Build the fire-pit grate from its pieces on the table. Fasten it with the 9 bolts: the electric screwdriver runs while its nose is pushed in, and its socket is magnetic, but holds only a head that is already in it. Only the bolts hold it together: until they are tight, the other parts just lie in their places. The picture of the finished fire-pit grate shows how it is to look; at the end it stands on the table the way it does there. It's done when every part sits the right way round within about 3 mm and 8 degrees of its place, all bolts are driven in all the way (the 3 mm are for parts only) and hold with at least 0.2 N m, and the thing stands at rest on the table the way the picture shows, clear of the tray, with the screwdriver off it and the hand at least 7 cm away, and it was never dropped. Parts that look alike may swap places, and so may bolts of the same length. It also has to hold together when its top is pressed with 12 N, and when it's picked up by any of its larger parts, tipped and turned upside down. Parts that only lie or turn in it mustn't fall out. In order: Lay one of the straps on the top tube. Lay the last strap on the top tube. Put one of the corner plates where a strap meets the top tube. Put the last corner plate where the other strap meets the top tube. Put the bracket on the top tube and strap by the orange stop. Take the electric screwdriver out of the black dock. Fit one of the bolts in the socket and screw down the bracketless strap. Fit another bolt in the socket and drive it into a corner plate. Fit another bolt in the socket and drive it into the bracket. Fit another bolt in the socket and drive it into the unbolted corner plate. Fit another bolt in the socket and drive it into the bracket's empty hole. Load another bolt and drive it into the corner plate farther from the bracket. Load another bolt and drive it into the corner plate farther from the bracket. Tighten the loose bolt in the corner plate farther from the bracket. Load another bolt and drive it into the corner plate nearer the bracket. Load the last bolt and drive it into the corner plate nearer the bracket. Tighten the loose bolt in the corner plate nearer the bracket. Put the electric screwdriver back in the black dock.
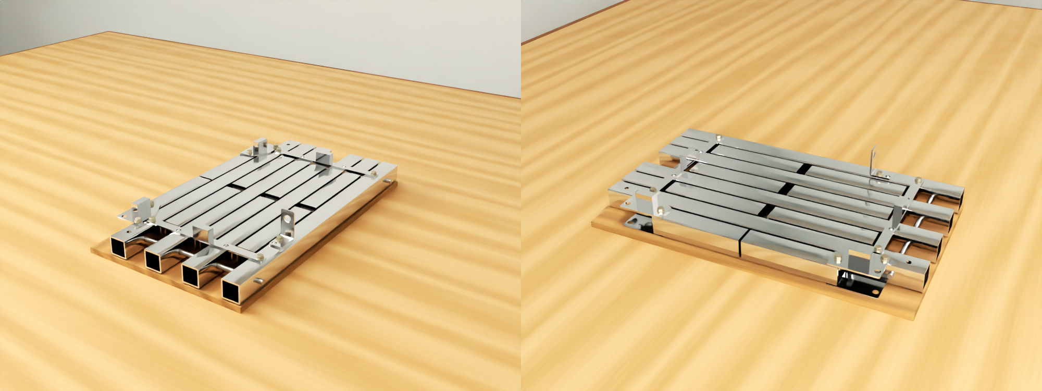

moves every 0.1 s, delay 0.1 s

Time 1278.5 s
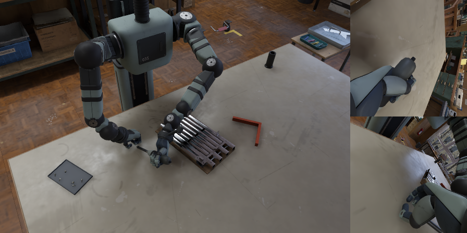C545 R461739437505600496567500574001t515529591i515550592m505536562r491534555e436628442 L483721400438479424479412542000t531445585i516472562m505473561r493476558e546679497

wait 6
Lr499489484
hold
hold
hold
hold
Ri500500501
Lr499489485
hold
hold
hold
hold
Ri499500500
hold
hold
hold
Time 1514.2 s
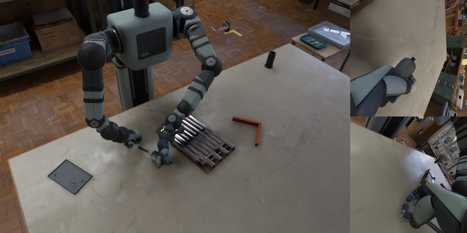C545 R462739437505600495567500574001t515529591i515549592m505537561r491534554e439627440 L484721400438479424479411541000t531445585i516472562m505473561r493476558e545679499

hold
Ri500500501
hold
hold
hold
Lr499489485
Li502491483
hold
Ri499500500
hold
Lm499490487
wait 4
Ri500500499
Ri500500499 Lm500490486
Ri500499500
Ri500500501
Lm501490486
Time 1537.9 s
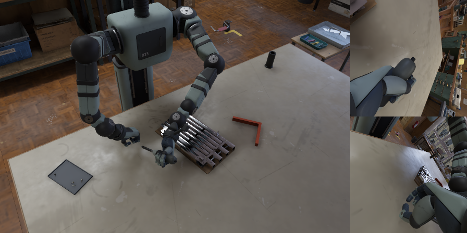C545 R459731433504600495580500560001t515530591i515549592m505537562r491533555e432621442 L492712398436478426476415546000t531445586i516472562m505473561r493476558e551673500

R485486477500530501500 L535464518485503486500
R486488478501531501500t500498500 L536465523483503483500
R487489479501531500500 L537467526481501481500e533484523
R486490480500531500500 L538469528480499480500
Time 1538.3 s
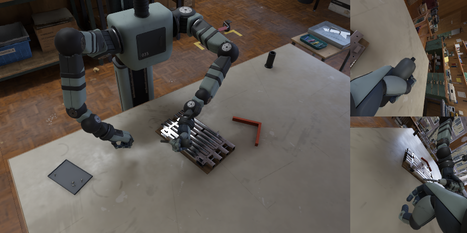C545 R452726421501600495599500514004t515527591i515551592m505537562r491534555e420617445 L509697409428478434457440567000t531445586i516472562m505473561r493476558e565663508

R486490482500531500500 L540472529480497479500
R486491484500531500500 L542473529480496478500m500490487
R486492485500530500500 L542478530481494478500t497493496
R486493485500530500500e489493507 L541482531483492479500
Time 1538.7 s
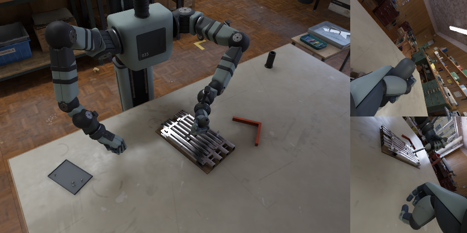C545 R447723415499600496597500475004t515527591i515551592m505537562r491534555e414613449 L524688419426482435440472575000t531445586i516472562m505473561r493476558e576658519

R485494485500531500500 L540487532485491480500
R484494486500531500500 L536490530488492483500
R484494488500531500500 L532495526491493486500
R485494489500531500500 L525502520493494490500t498493495
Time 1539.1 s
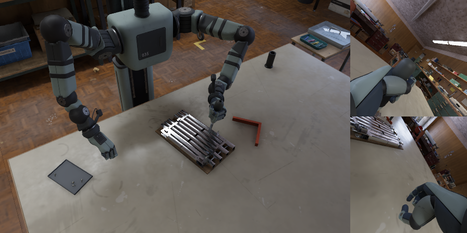C545 R439720408497600497572500431004t515527591i515551592m505537562r491534555e412610452 L541684432432489428427503568000t531445586i516472562m505473561r493476557e583658530

R484496489500531500500 L517513514495496494500
R483497489500531500500 L509518508498498497500
R483496490500531500500 L503515503
R482495491500531500500 L499509501499500499500
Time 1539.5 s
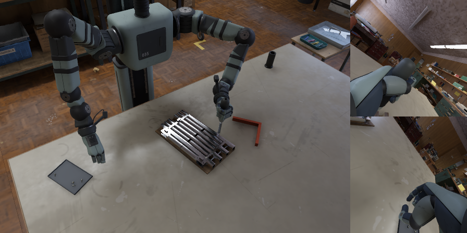C545 R433719404497600499540500408004t515527591i515551592m505537562r491534555e416607453 L545690434433489426425508566000t531445585i516472562m505473561r493476557e583663532

R481495491500531500500
R481496491500531499500
R480496491500531499500
R480497492500531500500
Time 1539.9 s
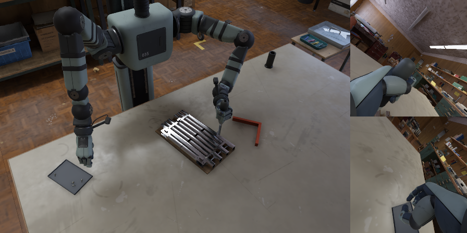C545 R425718400498600501496501400004t515527591i515551592m505537562r491534555e424606454 L544691434433489426426509566000t531445585i516472562m505473561r493476557e583665531

R479498493500531500500 Li502491483
R479499495499531500500
R477500496499532500500 Lt497494496
R476501497499532499500
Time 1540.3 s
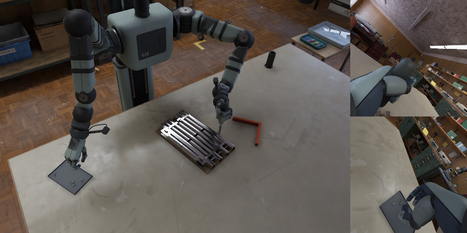C545 R416718397498600501453500412004t515527591i515551592m505537562r491534555e432608452 L544691434433489426426509566000t531445585i516472562m505473561r493476558e583665531

R475502497499531499500
R474504499500531500500 Lm499490486
R474505500500531500500
R474506502499531500500
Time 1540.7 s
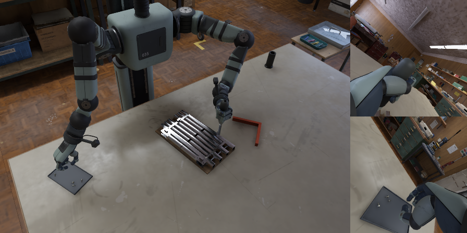C545 R406719396500600501419501441004t515527591i515551592m505537562r491534555e433613448 L544691434433489426426509566000t531445585i516472562m504473561r493476557e583664531

R474508504499530500500 Lt498495497
R475510506500527500500
R476511506500524500500 Lm500490487
R479512506499520500500
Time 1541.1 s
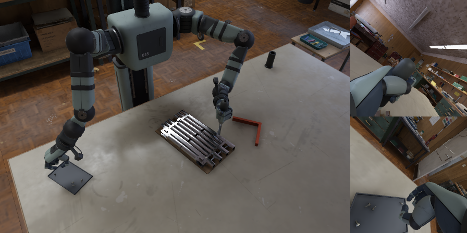C545 R395724397501600501402501478004t515527591i515551592m505537562r491534555e430619443 L544691434433489426426509566000t531445585i516472562m504473561r493476557e583664531

R483514506499517500500
R488515505500513500500 L500499502
R493515504500508500500 Lm501490487
R497511503
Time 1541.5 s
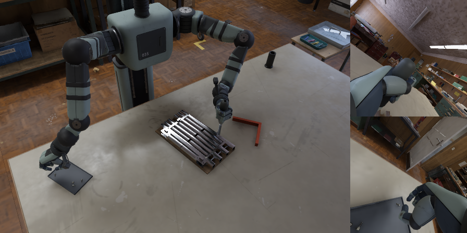C545 R390731399501600500400501498004t515527591i515551592m505537562r491534555e427626439 L544691434433489426426509566000t531445585i516472562m505473561r493476558e583664531

R499505502500501500500
hold
hold
hold
Lt498494497
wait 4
Lm500490486
hold
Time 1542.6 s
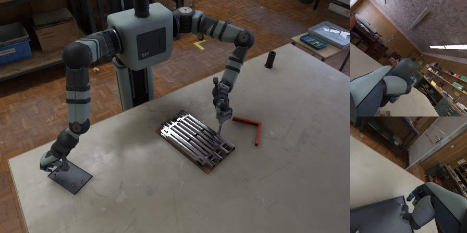C545 R390732399501600500400501498004t515527591i515551592m505537562r491534555e427627439 L544691434433489426426509566000t531445586i516472562m505473561r493476557e583665531

hold
hold
Lt497493496
hold
hold
hold
Lm499490487
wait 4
Lm500490487
hold
Li502491482
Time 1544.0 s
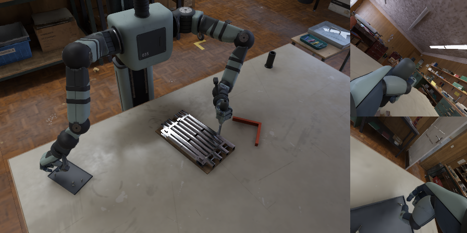C545 R390732399501600500400501498004t515527591i515551592m505537562r491534555e427627439 L544691434433489426426509566000t531445586i516472562m504473561r493476557e583665531

hold
Lm501490487
hold
hold
hold
Lt497493495
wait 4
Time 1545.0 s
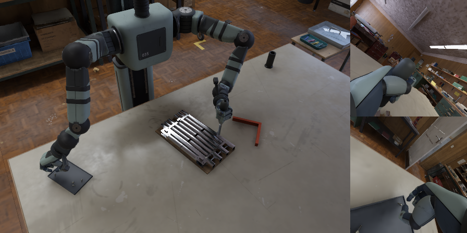C545 R390732399501600500400501498004t515527591i515551592m505537562r491534555e427627439 L544691434433489426426509566000t531445585i516472562m505473561r493476557e583665531

hold
Lt498494496
Lm500490486
hold
Lt498494497
hold
Lr499489486
hold
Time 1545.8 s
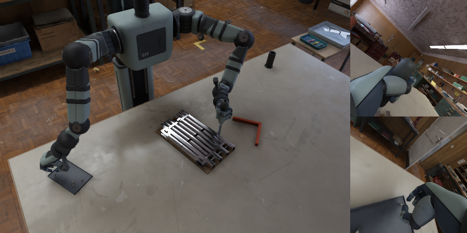C545 R390732399501600500400501498004t515527591i515551592m505537562r491534555e427627439 L544691434433489426426509566000t531445585i516472562m505473561r493476557e583665531

Li501491483m499490487
hold
hold
hold
Lt497493496
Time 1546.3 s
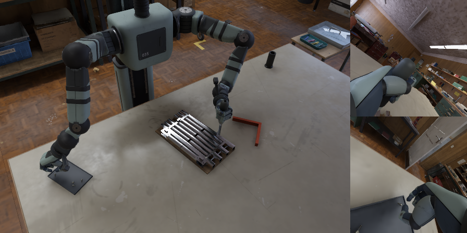C545 R390732399501600500400501498004t515527591i515551592m505537562r491534555e427627439 L544691434433489426426509566000t531445586i516472562m504473561r493476558e583665531

hold
Lm500490487
hold
hold
Lm501490486
hold
Li502491482
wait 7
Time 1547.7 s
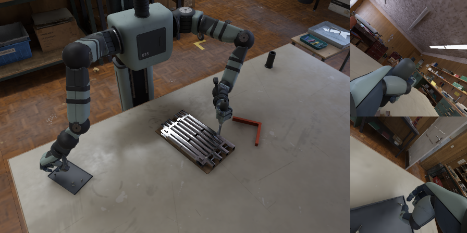C545 R390732399501600500400501498004t515527591i515551592m505537562r491534555e427627439 L544691434433489426426509566000t531445586i516472562m505473561r493476558e583665531

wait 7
Lm500490487
hold
Lr499489485
hold
Lt498493495
